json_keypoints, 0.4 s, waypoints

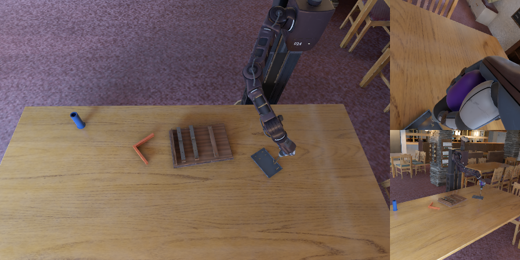R 617 -147 164, -11 8 -99, 60 80 0, 23, tips 13 21 104, 19 55 105, 5 57 104, -8 36 47, -18 35 43. Base. Camera 1117 -612 1180, -52 4 -85, 4 100 2
{"arm": {"points": [630.7, -156.9, 283.0, 604.6, -163.9, 164.2, 630.0, -129.8, 164.2], "thumb": [12.9, 20.9, 104.4], "index": [19.0, 55.0, 104.6], "middle": [5.1, 57.0, 104.2], "ring": [-8.2, 36.2, 47.0], "little": [-18.4, 35.3, 42.7]}, "base": [0.0, 0.0, 0.000]}

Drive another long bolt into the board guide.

{"arm": {"points": [627.7, -156.1, 278.4, 606.0, -156.9, 159.6, 622.2, -135.1, 159.6], "thumb": [13.8, 38.9, 99.4], "index": [18.0, 48.0, 102.6], "middle": [5.1, 46.0, 100.2], "ring": [-8.3, 35.6, 47.2], "little": [-17.9, 34.5, 42.6]}, "base": [-0.1, 0.2, 0.000]}
